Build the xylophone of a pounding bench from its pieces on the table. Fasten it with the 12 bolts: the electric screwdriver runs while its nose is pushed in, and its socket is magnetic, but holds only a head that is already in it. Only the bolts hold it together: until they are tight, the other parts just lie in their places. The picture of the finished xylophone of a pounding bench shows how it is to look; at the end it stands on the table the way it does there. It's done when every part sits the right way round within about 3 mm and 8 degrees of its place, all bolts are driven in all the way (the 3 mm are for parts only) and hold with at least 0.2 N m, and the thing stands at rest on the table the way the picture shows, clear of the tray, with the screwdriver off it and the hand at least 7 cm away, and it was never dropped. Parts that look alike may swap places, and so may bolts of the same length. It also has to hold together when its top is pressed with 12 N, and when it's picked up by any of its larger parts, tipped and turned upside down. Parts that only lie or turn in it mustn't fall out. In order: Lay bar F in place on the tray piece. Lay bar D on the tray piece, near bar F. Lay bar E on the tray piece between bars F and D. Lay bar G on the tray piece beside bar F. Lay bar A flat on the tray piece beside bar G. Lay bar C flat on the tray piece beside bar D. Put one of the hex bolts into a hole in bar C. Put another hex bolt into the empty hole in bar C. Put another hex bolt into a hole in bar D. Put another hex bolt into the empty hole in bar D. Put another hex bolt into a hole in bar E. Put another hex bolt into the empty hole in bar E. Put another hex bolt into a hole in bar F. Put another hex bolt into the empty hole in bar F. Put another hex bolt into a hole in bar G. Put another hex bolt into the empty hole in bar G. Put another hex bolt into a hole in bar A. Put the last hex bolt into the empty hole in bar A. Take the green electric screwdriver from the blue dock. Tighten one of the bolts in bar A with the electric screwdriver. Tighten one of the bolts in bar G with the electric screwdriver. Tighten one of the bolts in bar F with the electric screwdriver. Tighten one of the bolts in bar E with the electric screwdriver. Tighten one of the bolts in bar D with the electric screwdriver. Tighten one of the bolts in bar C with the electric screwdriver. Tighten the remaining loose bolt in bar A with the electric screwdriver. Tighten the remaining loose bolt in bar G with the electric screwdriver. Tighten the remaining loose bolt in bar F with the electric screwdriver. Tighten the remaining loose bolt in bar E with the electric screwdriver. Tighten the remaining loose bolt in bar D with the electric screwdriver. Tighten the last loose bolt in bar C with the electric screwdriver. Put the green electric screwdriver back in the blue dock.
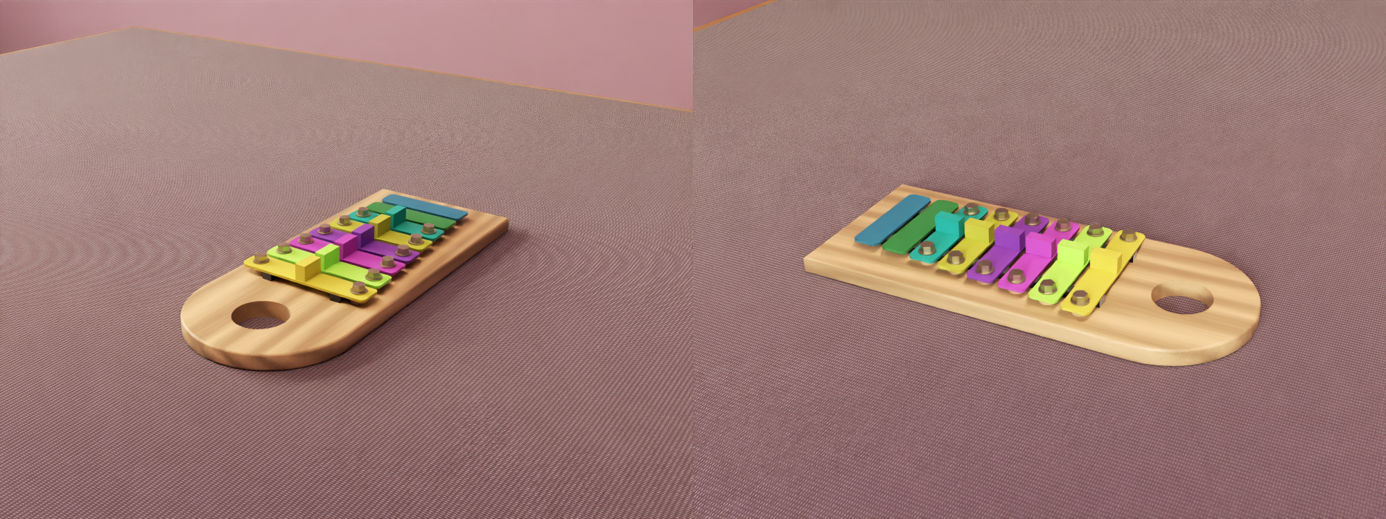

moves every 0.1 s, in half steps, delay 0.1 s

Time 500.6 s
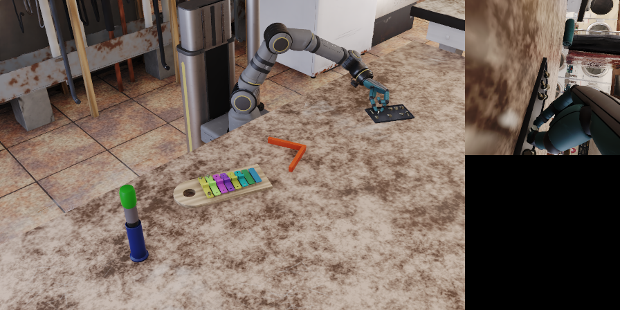C535 R625739654490566426596487475002t512529605i513549606m506537563e533678676

hold
Rm500500498
hold
hold
Rt501501499
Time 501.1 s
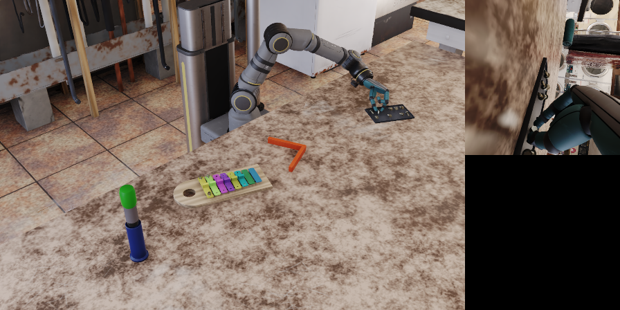C535 R625739654490566426596487475002t512528605i513549605m506537561e533678676

hold
hold
hold
hold
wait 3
Rt500501500i500499500
